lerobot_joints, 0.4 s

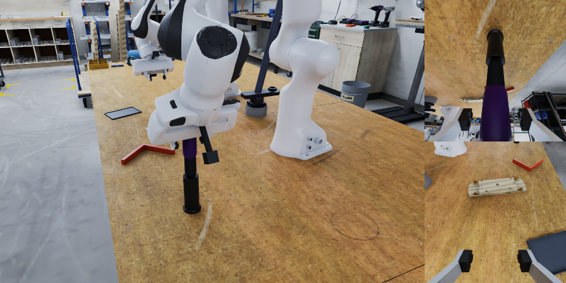R joints -5 -3 0 157 63 58 30, 398 -272 150, -7 76 -65, 100 9 0, 60. L joints -6 8 -26 130 34 62 -139, 502 553 197, 4 -49 -87, 100 8 0, 60. Camera 692 1173 509, -33 -84 -44, -93 37 0
{"right_j1.pos": -4.9, "right_j2.pos": -2.8, "right_j3.pos": 0.3, "right_j4.pos": 157.3, "right_j5.pos": 62.7, "right_j6.pos": 58.1, "right_j7.pos": 29.7, "right_grip.pos": 75, "left_j1.pos": -6.0, "left_j2.pos": 8.3, "left_j3.pos": -26.1, "left_j4.pos": 129.9, "left_j5.pos": 34.0, "left_j6.pos": 62.0, "left_j7.pos": -139.0, "left_grip.pos": 75}

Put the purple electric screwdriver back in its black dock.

{"right_j1.pos": -4.9, "right_j2.pos": -2.8, "right_j3.pos": 0.3, "right_j4.pos": 157.3, "right_j5.pos": 62.7, "right_j6.pos": 58.1, "right_j7.pos": 29.7, "right_grip.pos": 75, "left_j1.pos": -6.0, "left_j2.pos": 6.4, "left_j3.pos": -26.3, "left_j4.pos": 129.3, "left_j5.pos": 32.4, "left_j6.pos": 63.7, "left_j7.pos": -137.2, "left_grip.pos": 75}
